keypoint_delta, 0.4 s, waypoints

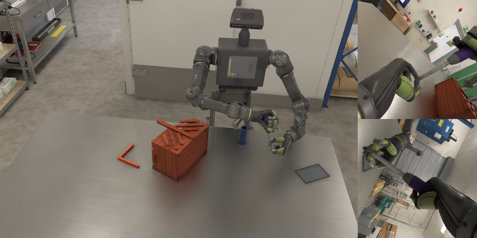R 477 1036 1307, 63 21 -74, 77 -5 64, 0, tips 35 62 103, 20 35 71, 6 35 70, -9 31 65, -21 38 55. L 466 1199 1375, -99 8 -8, -9 -10 99, 0, tips 17 -41 105, 19 -53 108, 7 -45 63, -10 -43 56, -22 -42 51. Base. Camera 2090, 1 60 80, 100 -1 0

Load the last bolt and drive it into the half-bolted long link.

R501501501499498499499498499t499502499i502510484m500509488r499511487l500500500 L501502499499503505500504496t503488493i503511493m500500500r500500500l501501500 B500500500
